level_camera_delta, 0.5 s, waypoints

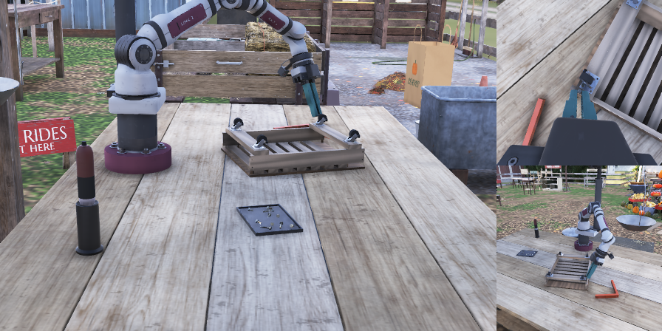R 207 380 1861, 28 91 -31, -75 0 -67, 6. Camera 475, 1 28 96, 100 -2 0

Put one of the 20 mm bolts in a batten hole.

R500504500500500500499
